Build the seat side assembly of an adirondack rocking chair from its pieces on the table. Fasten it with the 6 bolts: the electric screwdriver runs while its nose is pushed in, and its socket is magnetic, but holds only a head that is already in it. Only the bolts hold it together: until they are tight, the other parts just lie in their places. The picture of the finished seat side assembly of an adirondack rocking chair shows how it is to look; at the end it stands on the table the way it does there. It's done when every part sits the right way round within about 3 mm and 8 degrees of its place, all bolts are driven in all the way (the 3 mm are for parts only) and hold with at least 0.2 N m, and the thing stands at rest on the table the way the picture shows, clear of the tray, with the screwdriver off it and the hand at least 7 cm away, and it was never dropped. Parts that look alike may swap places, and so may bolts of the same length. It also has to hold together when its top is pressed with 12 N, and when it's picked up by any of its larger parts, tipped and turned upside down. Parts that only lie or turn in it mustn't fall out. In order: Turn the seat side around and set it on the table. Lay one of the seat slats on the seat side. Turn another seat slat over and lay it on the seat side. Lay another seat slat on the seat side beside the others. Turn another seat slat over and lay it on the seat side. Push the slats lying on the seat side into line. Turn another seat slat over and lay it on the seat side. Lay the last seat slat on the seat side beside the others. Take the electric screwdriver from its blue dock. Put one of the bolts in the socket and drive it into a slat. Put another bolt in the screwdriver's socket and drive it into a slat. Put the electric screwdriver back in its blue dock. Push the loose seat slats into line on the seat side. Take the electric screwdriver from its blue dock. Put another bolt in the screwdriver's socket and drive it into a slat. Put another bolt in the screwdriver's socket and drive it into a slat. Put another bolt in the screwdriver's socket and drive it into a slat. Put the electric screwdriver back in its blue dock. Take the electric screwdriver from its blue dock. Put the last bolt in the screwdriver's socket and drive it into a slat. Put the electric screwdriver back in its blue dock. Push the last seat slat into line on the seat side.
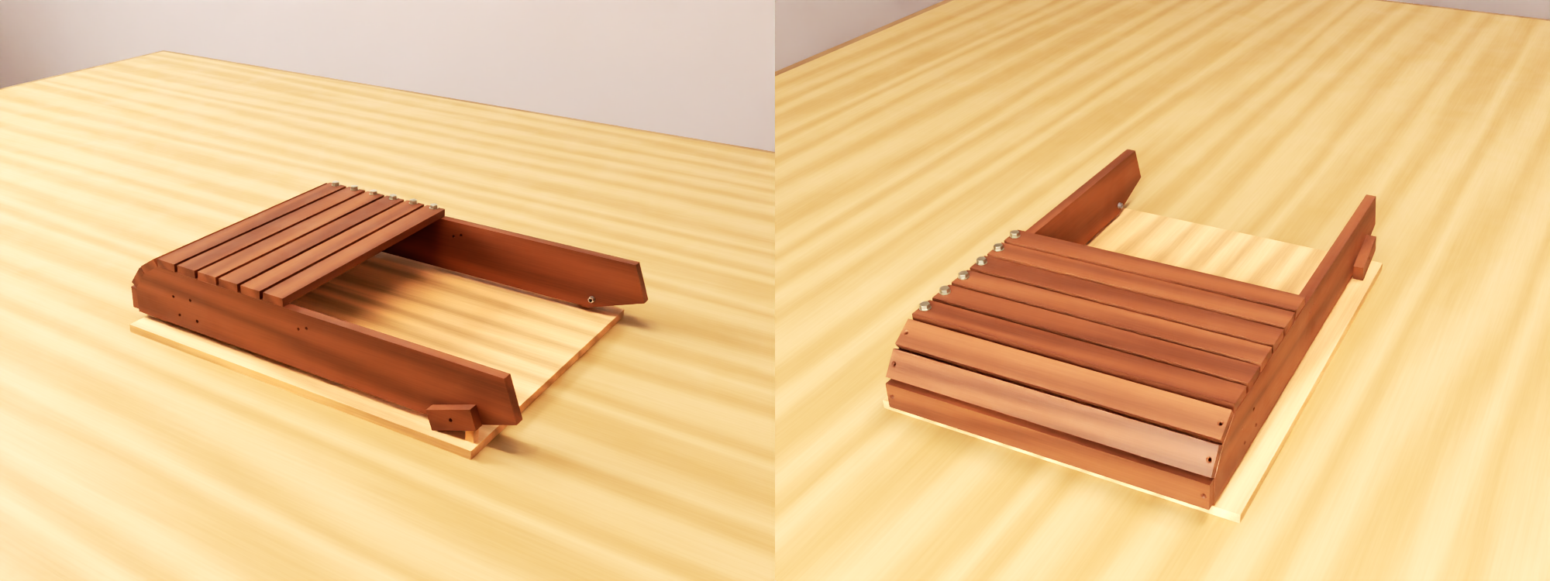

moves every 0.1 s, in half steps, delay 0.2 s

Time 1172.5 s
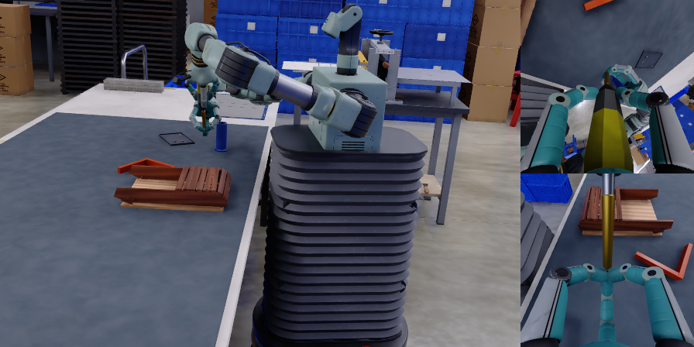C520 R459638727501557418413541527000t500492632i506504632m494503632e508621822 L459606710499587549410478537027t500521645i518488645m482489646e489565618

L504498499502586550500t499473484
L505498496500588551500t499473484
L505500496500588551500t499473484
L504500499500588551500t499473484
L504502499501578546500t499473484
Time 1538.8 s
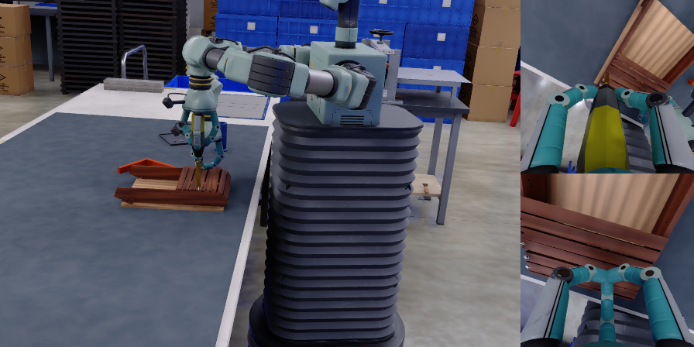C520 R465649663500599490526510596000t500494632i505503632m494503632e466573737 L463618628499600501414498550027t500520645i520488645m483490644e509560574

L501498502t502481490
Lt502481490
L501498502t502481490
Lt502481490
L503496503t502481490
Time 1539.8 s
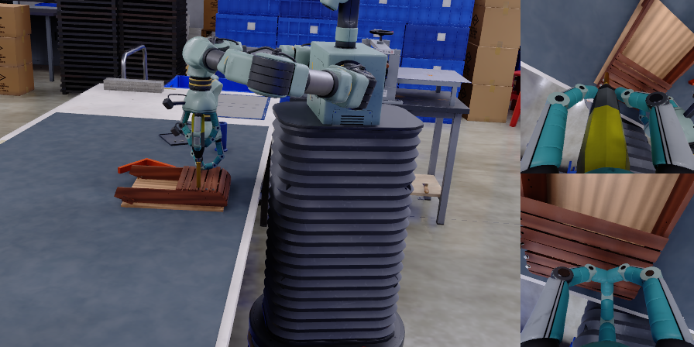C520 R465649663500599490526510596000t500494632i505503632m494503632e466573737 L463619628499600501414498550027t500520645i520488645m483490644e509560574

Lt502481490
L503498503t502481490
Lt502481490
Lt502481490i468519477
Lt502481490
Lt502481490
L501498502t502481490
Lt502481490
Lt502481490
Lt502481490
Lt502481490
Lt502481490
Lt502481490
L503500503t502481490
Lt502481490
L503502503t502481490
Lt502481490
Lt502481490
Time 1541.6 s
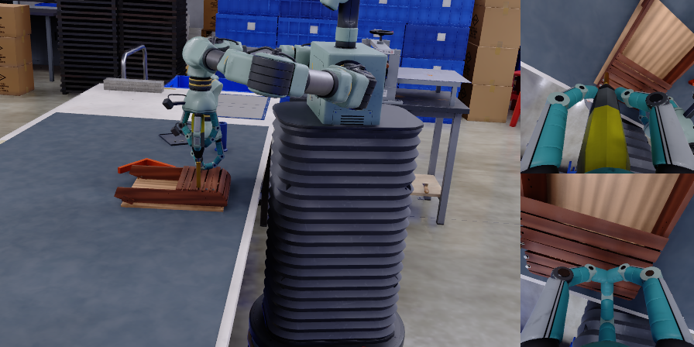C520 R465649663500599490526510596000t500494632i505503632m494503632e466573737 L463619628499600501413498550027t500520645i520488645m483490644e509560574

L501494502t502481490
Lt502481490
Lt502481490
L503496503t502481490i467519476m526511483
Lt502481490
Lt502481490
Lt502481490
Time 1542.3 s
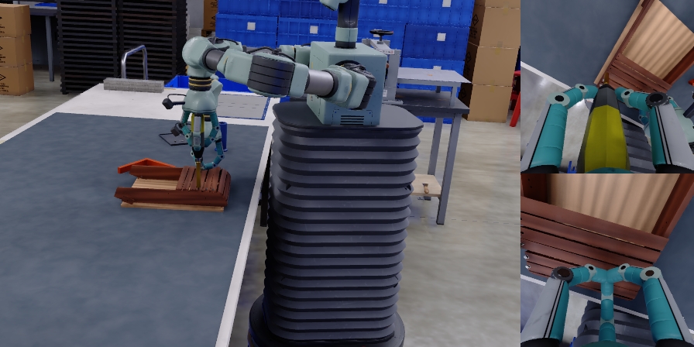C520 R465649663500599490526510596000t500494632i505503632m494503632e466573737 L463619628499600501414498550026t500520645i520488645m483490644e509560574

Lt502481489
Lt502481489
Lt502480489
Lt502480489i465520474m527512482
Lt502479489i464521473
Lt502479489i465520473
Lt502479489i466520475
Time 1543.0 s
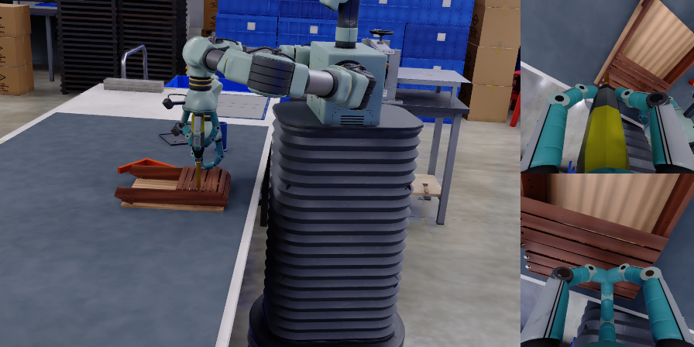C520 R465649663500599490526510596000t500494632i505503632m494503632e466573737 L463619628499600501414498550026t500520644i520488645m483490644e509560574

Lt502479489
Lt502479489
Lt502479489
Lt502479489
Lt502479489
Lt502480489
Lt502480489
Lt502479489
Lt502479489i465520474
Lt502479489
Lt502479489i466520475
Lt502479489
Lt502479489
Lt502480489
Lt502480489
Lt502480489
Lt502479489i465520474
Lt502479489
Lt502479489
Lt502479489
Lt502479489i466520475
Lt502479489
Lt502480489
Lt502480489
Lt502480489i465520474
Lt502479489
Lt502479489
Lt502479489
Lt502479489
Lt502479489
Lt502480489i466520475
Lt502480489
Lt502480489i466520474
Lt502479489i465520473
Lt502479489
Lt502479489i465520474
Lt502479489
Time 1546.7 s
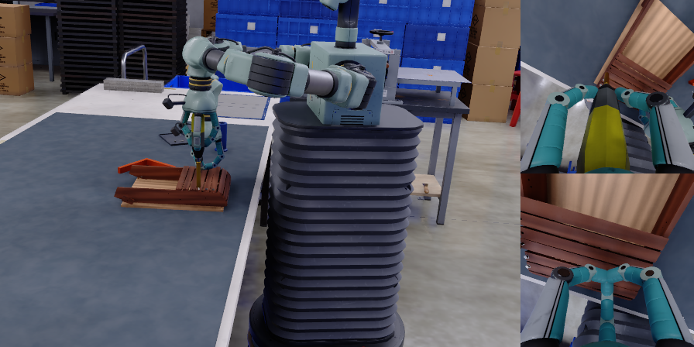C520 R465649663500599490526510596000t500494632i505503632m494503632e466573737 L463619628499600501414498550026t500520644i520488645m483490644e509560574

Lt502479489
Lt502479489i466520475
Lt502480489
Lt502480489i465520474
Lt502480489i465520473
Lt502479489
L504494502t502479489
Lt502479489
L504494505t502479489
L504492505t502479489
L505492506t502480489i465520474
L505494506t502480489
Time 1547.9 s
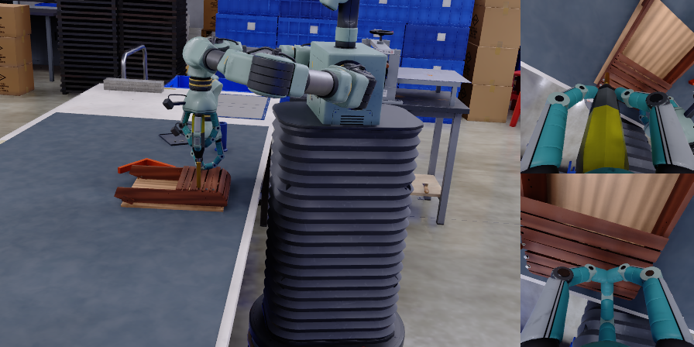C520 R465649663500599490526510596000t500494632i505503632m494503632e466573737 L464619628499600501413498550026t500520644i520488645m483490644e509560574

Lt502480489
L504498505t502479489i465520473
L503500503t502479489
L503500503t502479489
L503500503t502479489
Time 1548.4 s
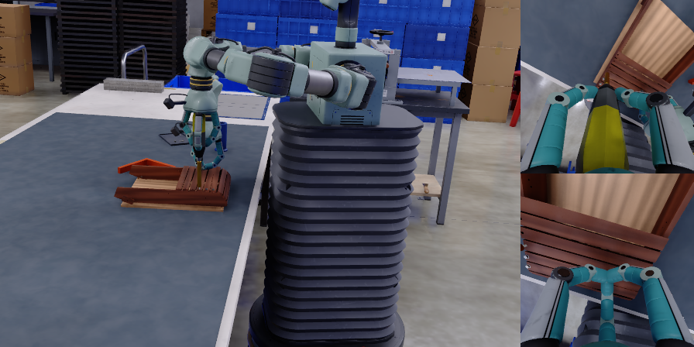C520 R465649663500599490526510596000t500494632i505503632m494503632e466573737 L464619629499600501414498550026t500520644i520488645m483490644e509560574

Lt502480489i466520474
Lt502480489
Lt502480489
Lt502479489i465520473
Lt502479489m527513482
Lt502479488
Lt502479489i465520474
Lt502479489
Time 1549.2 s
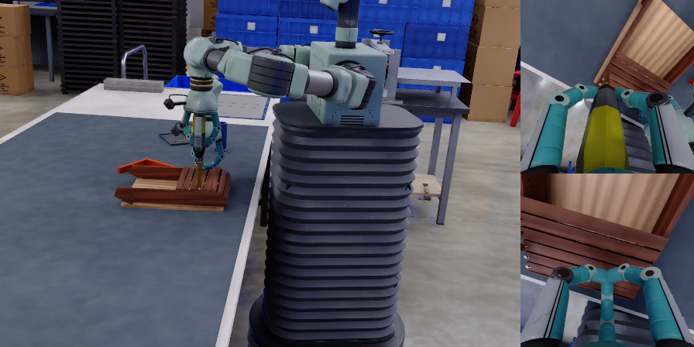C520 R465649663500599490526510596000t500494632i505503632m494503632e466573737 L464619629499600501414498550026t500520644i520488645m483490644e509560574

Lt502479489i465520473
Lt502479489
Lt502479489i465520474
Lt502479489
Lt502479489m527512483
Lt502479489
Lt502479489i466520474
Lt502479489
Lt502479489
Lt502479489
Lt502479489
Lt502479489
Lt502479489
Lt502479489
Lt502479489
Lt502479489
Lt502479489i465521473
Lt502479489
Lt502479489i466521474m527511483
Lt502479489i466520474
Lt502479489
Lt502479489
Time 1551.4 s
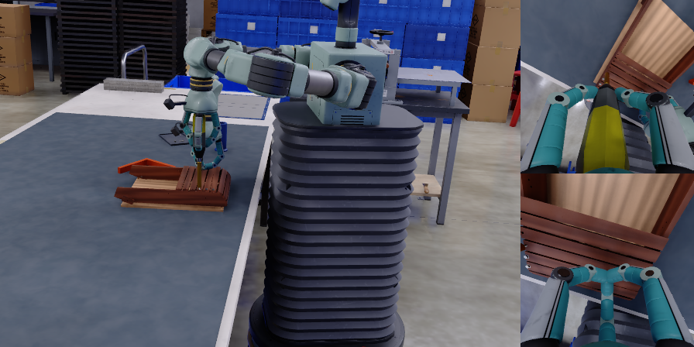C520 R465649663500599490526510596000t500494632i505503632m494503632e466573737 L464619629499600501414498550026t500520644i520489645m483490644e509560574

Lt502479489m527512483
Lt502479489
Lt502479489
Lt502479489
Lt502479489
Lt502479489
Lt502479489
Lt502479489
Lt502479489
Lt502479489
Lt502479489
Lt502479489
Lt502479489
Lt502479489
Lt502479489
Lt502479489
Lt502479489
Lt502479489
Lt502479489
Lt502479489
Lt502479489
Lt502479489
Lt502479489
Lt502479489
Lt502479489
Lt502479489
Lt502479489
Lt502479489
L501496502t502479489
L501494502t502479489
Lt502479489
Lt502479489
Lt502479489i465521473
Lt502479489
Lt502479489
L501496502t502479489i466520474
L503498500t502479489
Lt502479489
Lt502479489
Lt502479489i465520473
L503498503t502479489
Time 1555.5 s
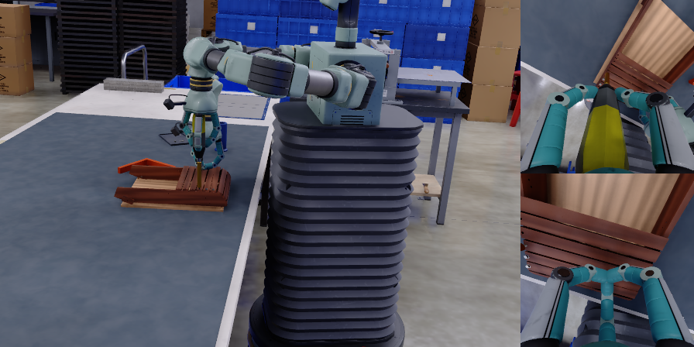C520 R465649663500599490526510596000t500494632i505503632m494503632e466573737 L464619629499600501414498550026t500520644i520488645m483490644e509560574

Lt502479489
Lt502479489i466520474
Lt502479489
Lt502479489
Lt502479489
Lt502479489
Lt502479489
Lt502479489
Lt502479489
Lt502479489
Lt502479489
Lt502479489
Lt502479489
Lt502479489
Lt502479489
Lt502479489
Lt502479489m526511483
Lt502479489
Lt502479489
Lt502479489i465521473
Lt502479489
Lt502479489
Lt502479489i466520474
Lt502479489
Lt502479489
Lt502479489i465521473
Lt502479489
Lt502479489
Lt502479489i466520474
Lt502479489
Lt502479489
Lt502479489i465520473
Lt502479489m526512483
Lt502479489
Lt502479489
Lt502479489i465521473
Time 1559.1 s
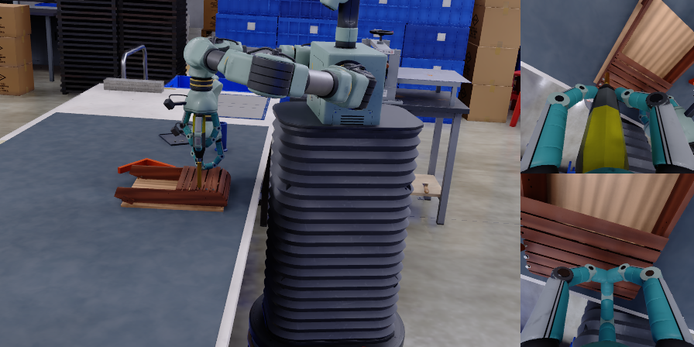C520 R465649663500599490526510596000t500494632i505503632m494503632e466573737 L464619629499600501414498550026t500520644i520488645m483490644e509560574

Lt502479489
Lt502479489
Lt502479489
Lt502479489
Lt502479489
Lt502479489i466521473m526511484
Lt502479489
Lt502479489
Lt502479489
Lt502479489
Lt502479489
Lt502479489
Lt502479489
Lt502479489
Lt502479489i465520473
Lt502479489
Lt502479489
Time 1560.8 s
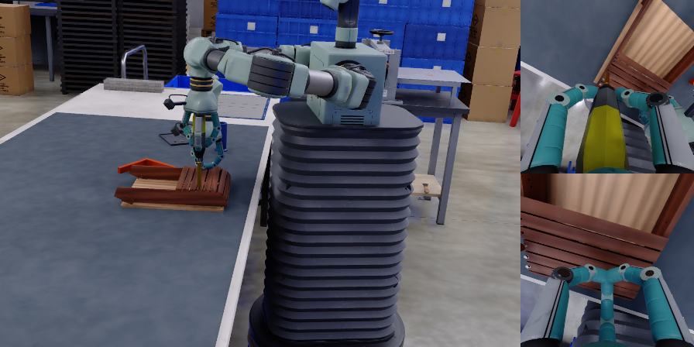C520 R465649663500599490526510596000t500494632i505503632m494503632e466573737 L464619629499600501414498550026t500520644i520489645m483490644e509560574

Lt502479489
L501496502t502479489
L501494502t502479489
L503492503t502479489
L503492503t502479489i465521473
Lt502479489
L504492502t502479489
L503494500t502479489
L503496500t502479489
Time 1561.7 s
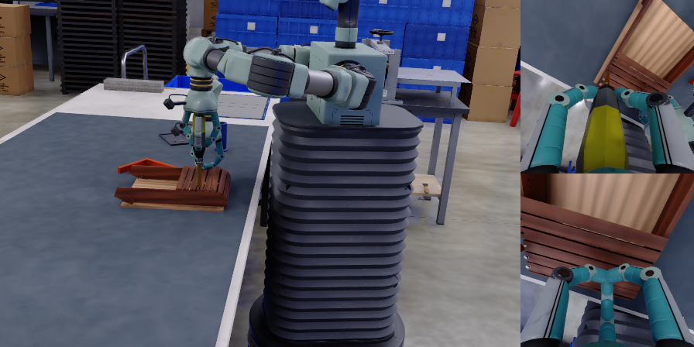C520 R465649663500599490526510596000t500494632i505503632m494503632e466573737 L464619629499600501413498550026t500520644i520488645m483490644e509560574

L501498502t502479489
L501500502t502479489
L501500502t502479489
Lt502479489
L503498503t502479489i466521473
